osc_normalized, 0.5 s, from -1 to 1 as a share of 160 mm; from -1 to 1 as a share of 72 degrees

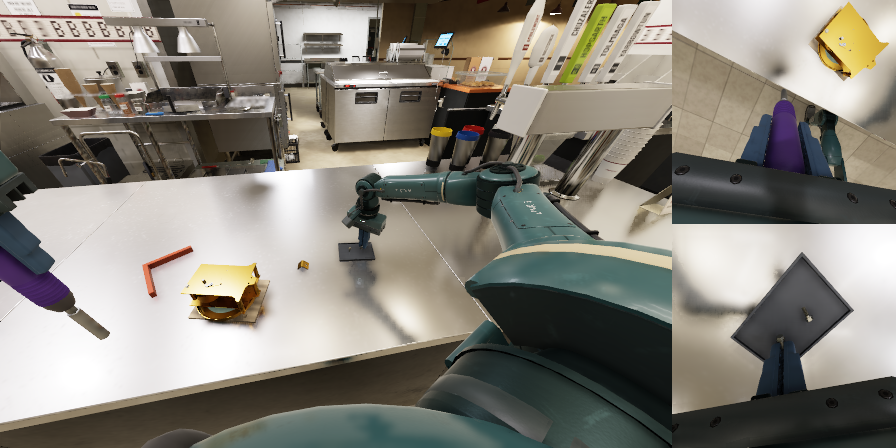R 498 -425 24, 0 1 -100, 91 42 0, 3. L 442 156 334, -1 0 -100, -17 -99 0, 30. Base. Head -34 38. Camera 101 -48 526, 65 -44 -62, -56 -83 0

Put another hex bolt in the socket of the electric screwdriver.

[-0.080, 0.503, 0.187, 0.188, -0.024, -0.070, 1.00, -0.148, -0.249, 0.331, 0.001, -0.001, -0.006, 0.73, 0.000, 0.000, 0.000, 0.000, 0.000]
